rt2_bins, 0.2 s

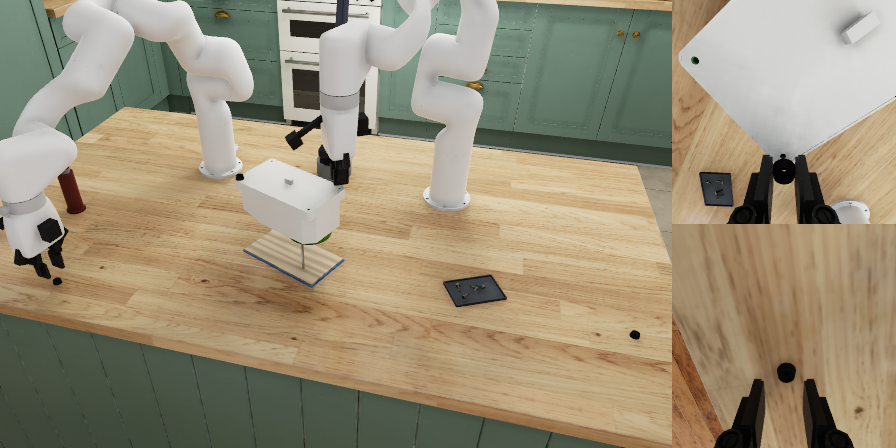R 624 -467 58, 0 0 -100, -99 17 0, 30. L 389 117 239, 0 0 -100, -87 -50 0, 17. Camera 1362 370 815, -79 -21 -58, -26 97 0

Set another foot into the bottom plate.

0 128 128 128 128 128 128 170 128 128 124 128 128 128 216
